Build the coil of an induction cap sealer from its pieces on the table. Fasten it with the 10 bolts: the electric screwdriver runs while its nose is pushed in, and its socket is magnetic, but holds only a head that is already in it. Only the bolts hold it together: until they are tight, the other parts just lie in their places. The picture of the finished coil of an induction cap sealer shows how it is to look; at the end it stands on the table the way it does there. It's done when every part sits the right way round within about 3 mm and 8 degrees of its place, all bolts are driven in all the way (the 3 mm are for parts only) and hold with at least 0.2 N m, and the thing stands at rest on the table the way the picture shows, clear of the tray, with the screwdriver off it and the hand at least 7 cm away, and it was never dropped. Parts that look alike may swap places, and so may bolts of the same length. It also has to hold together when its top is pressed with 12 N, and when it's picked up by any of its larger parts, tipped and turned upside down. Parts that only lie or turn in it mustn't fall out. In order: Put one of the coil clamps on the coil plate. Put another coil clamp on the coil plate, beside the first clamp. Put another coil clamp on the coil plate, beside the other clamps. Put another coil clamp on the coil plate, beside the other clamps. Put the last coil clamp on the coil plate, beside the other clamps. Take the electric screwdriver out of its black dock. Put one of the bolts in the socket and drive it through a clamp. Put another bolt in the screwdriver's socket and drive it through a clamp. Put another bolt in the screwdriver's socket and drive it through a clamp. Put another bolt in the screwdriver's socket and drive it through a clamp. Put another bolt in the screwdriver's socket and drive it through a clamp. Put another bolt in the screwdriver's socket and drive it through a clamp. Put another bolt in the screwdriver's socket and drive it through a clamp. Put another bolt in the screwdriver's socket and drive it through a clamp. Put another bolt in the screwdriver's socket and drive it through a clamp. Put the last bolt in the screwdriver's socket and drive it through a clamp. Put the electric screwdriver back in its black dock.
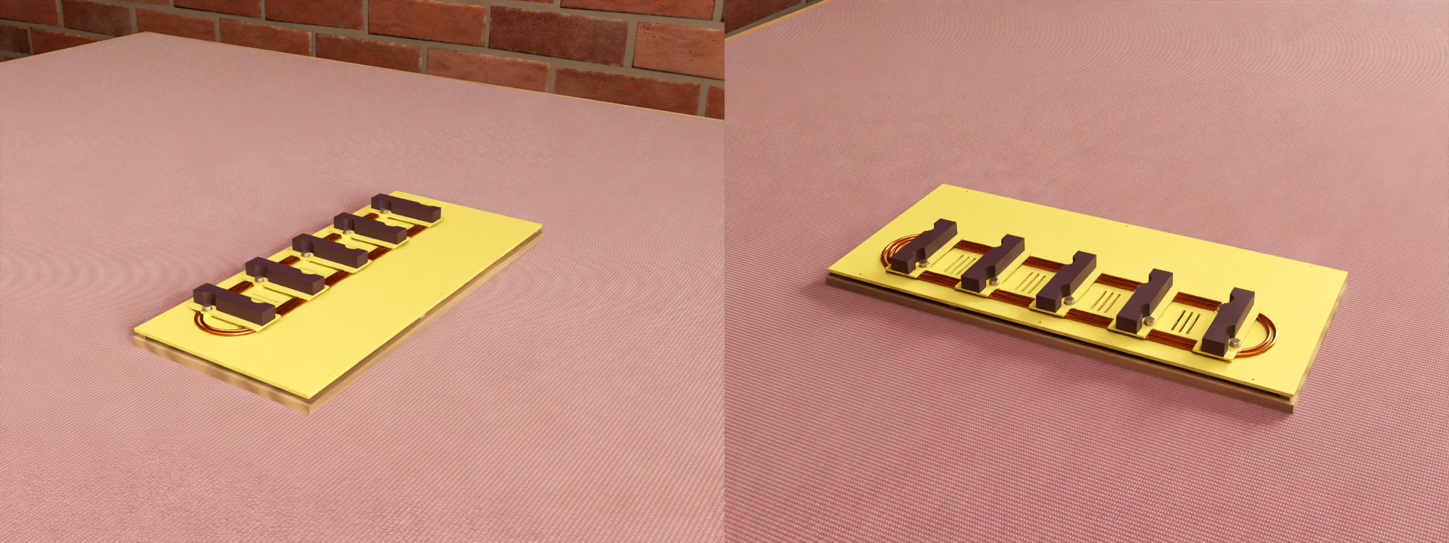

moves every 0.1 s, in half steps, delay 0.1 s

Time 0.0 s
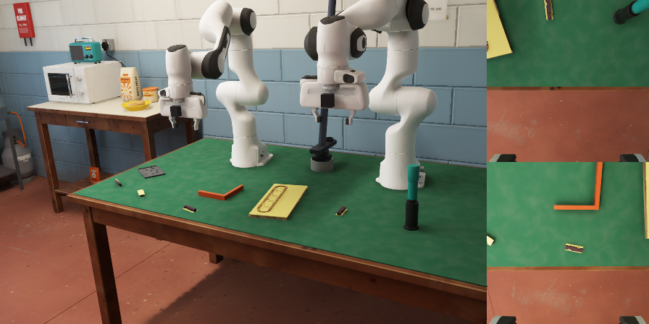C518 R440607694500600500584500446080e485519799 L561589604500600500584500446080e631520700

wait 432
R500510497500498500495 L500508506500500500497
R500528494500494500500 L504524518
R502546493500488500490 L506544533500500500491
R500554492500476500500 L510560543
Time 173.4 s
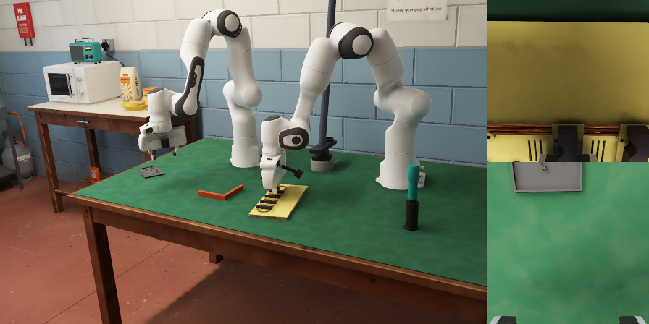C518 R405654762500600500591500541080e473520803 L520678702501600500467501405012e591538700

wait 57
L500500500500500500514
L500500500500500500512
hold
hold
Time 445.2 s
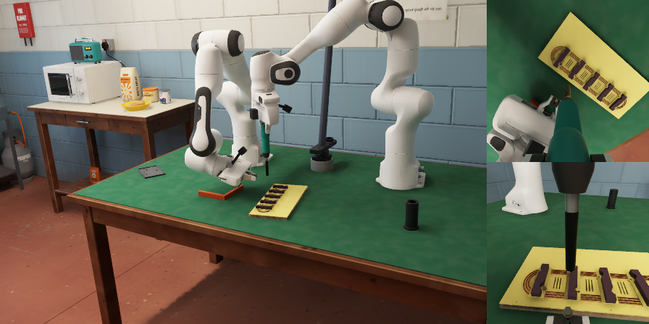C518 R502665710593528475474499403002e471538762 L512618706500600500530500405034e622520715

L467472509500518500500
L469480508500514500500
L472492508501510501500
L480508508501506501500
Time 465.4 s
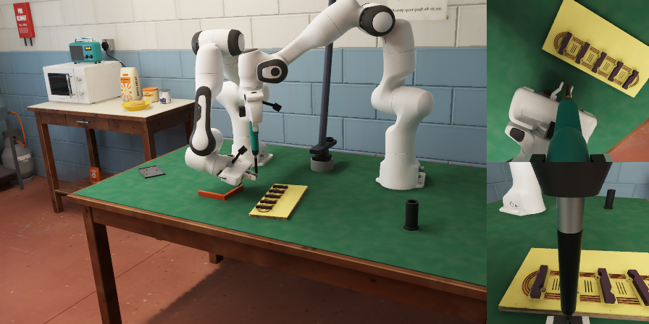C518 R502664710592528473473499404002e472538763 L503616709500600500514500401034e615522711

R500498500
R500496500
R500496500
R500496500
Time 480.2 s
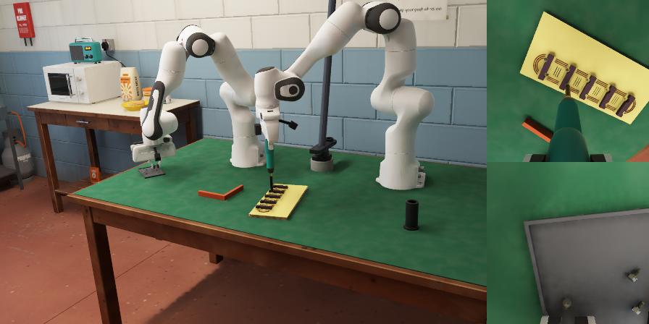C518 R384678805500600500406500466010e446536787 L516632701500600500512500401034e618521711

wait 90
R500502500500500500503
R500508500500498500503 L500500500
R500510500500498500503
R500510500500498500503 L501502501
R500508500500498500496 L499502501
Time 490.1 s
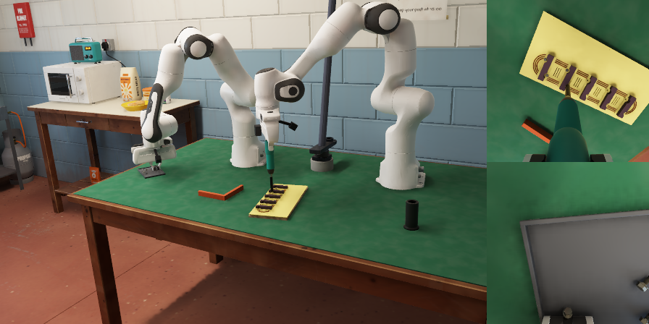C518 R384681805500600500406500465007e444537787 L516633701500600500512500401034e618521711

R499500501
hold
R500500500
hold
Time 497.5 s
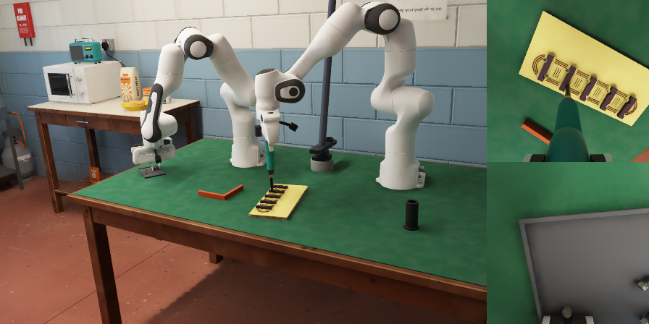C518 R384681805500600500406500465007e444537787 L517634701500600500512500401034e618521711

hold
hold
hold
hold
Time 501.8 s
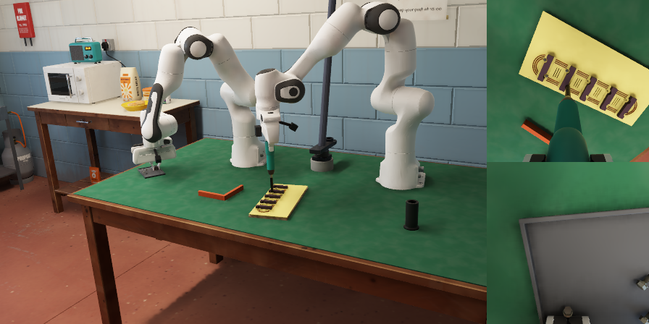C518 R384681805500600500406500465002e444537787 L517634701500600500512500401034e618521711

R507446485
R520446466
R536462443500498497500
R548482423499496493500
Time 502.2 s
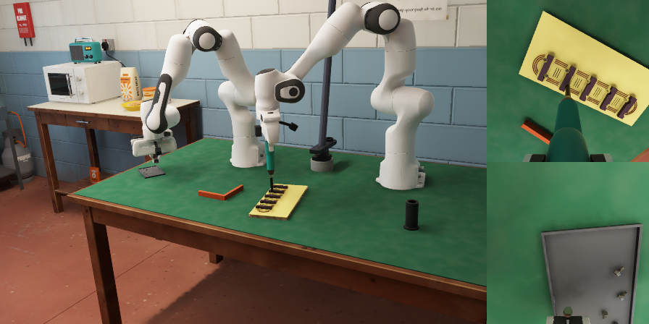C518 R386671802500600500406500465002e454530789 L517634701500600500512500401034e618521711

R554494412496492490500
R551498409495490489500
R551496409492488486500
R554496412490486481500
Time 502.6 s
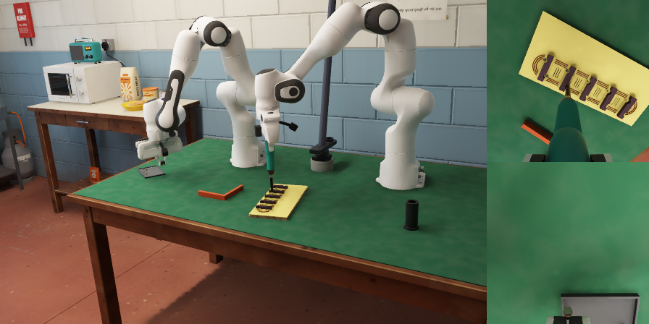C518 R398668781507600498409505459002e463526789 L517634701500600500512500401034e618521711

R554496412489484480500
R557498409489484480500
R557498409486484480500
R558498411483484480500
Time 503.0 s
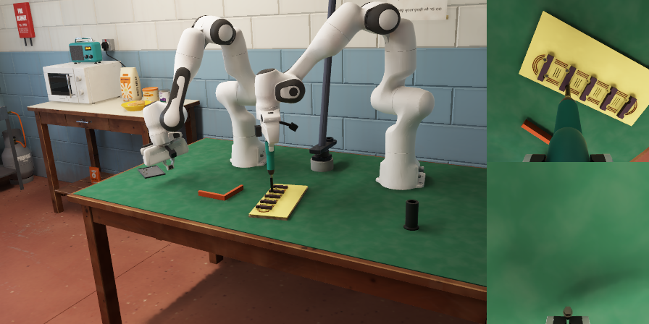C518 R411668762521597492415515449002e466526787 L517634701500600500512500401034e618521711

R562494415483484480500
R568490421483484480500
R572490428482482478500
R573492432482482478500
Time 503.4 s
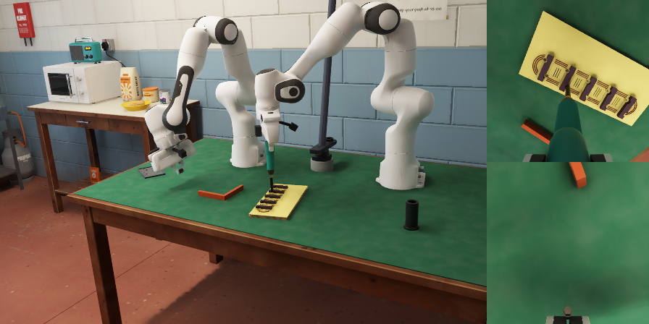C518 R425667744537592485425520437002e468526785 L517634701500600500512500401034e618521711

R578494436481484480500
R583496439481486480500
R589496445479486478500
R591494451478484480500
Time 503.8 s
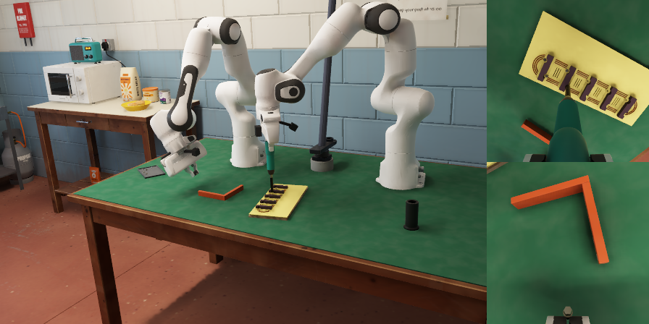C518 R440666732550584480435521427002e470526783 L517634701500600500512500401034e618521711

R598492458478486480500
R604492464478488480500
R605492471478488480500
R602492474478488483500
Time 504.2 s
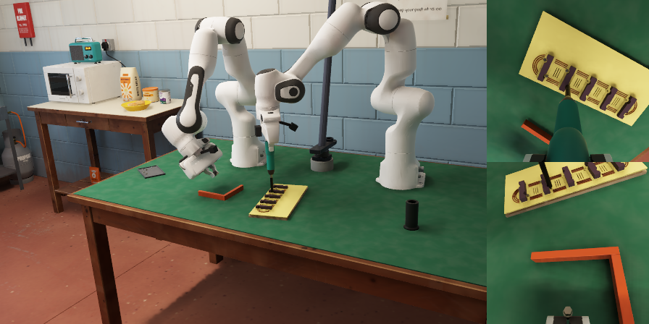C518 R461664723564572474446517417002e473526781 L517634701500600500512500401034e618521711

R599494479478490483500
R599496488478490483500
R598498492479492484500 L500502500
R599498493480492485500 L497506500
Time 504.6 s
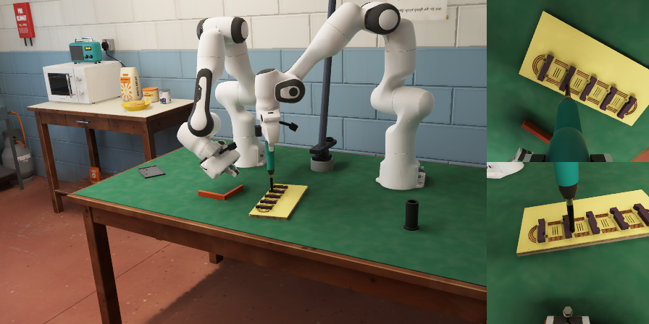C518 R486663719576558469457508410002e476527778 L517634701500600500512500401034e618521711

R599496493483494488500 L499508499
R599496491485496490500 L500510500
R598500489489496491500
R596506491494498494500
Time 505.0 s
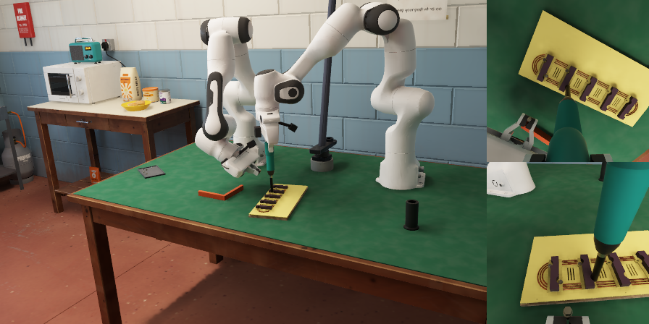C518 R505662717581548466460502408002e480527776 L516635701501600500512500401034e617522710

R577520490496500499500
R550538494497500500500e515526455 L501508501
R524546499
R508542500 L503508500
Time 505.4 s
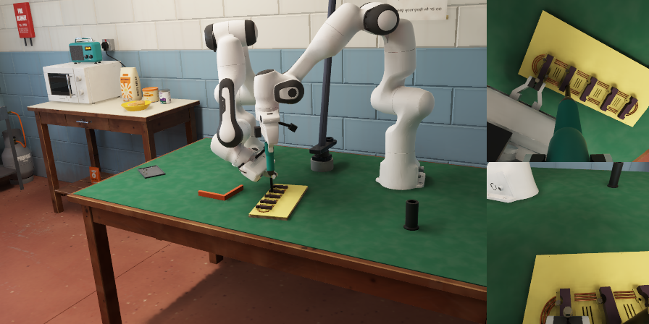C518 R521667716583545466462500407002e485531769 L516635701501600500512500401034e617522710

R500530500
R499518501
R497508500 L500506500
R497504500
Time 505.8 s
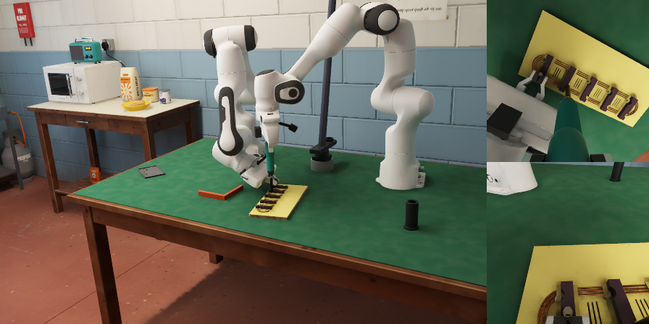C518 R522674716582545466462500408002e484536762 L516635701501600500512500401034e617522710

hold
R500504500 L501506499
hold
hold
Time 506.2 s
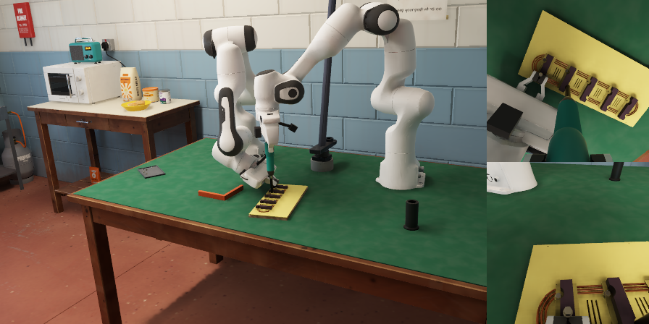C518 R522674716582545466462499408002e484536762 L516635701501600500512500401034e617522710

hold
L501506499
hold
L503508500
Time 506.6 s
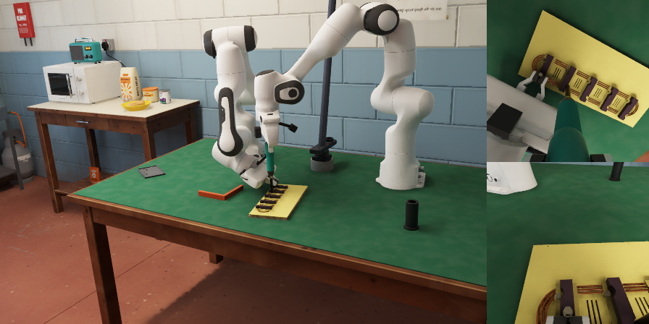C518 R522674716582545466462499408002e484536762 L516635701501600501512500401034e617522710

hold
hold
L501506501
hold
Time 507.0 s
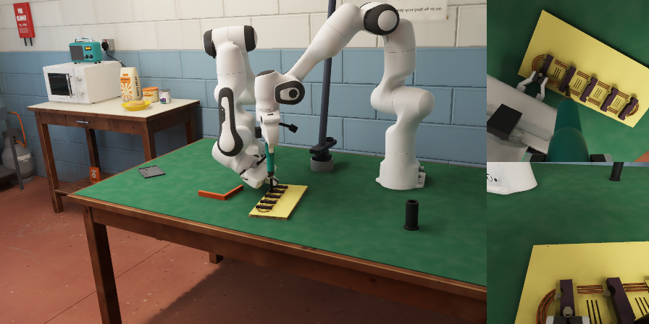C518 R522674716582545466462499408002e484536762 L516635701500600500512500401034e617522710

L501508501
R500504500
hold
L500506500
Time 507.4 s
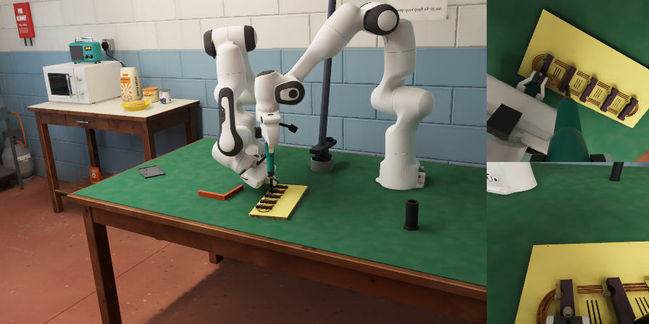C518 R522674716582545466462499408002e484536762 L516636701500600500513500401034e617522710

hold
hold
hold
hold
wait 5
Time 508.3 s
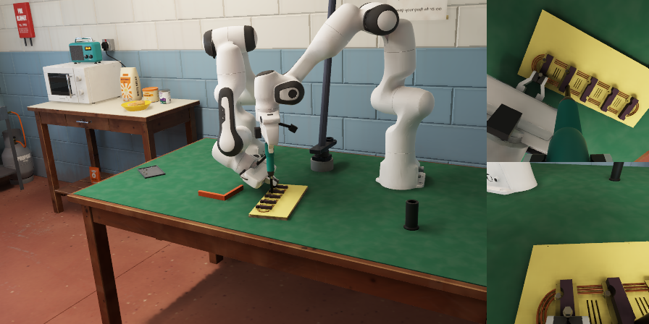C518 R522674716582545466462500408002e484536762 L516636701501600500512500401034e616522710

hold
hold
hold
hold
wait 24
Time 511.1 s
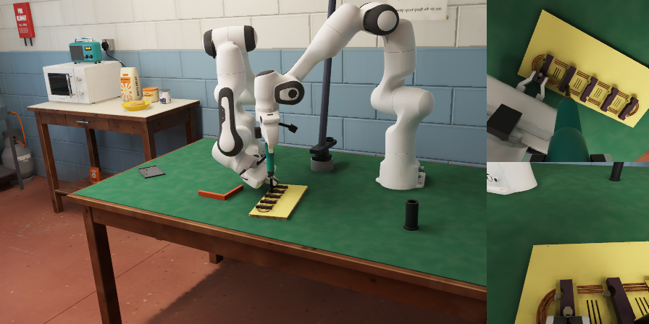C518 R522674716582545466462500408002e484536762 L516636701501600500512500401034e616522710

hold
hold
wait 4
L501504499
L501492501
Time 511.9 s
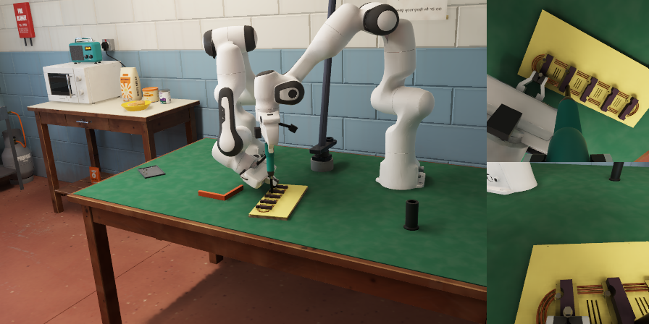C518 R522674716582545466462500408002e484536762 L516636701501600500512500401034e616522710

L501476501
L499458504
L493448504
L494464503
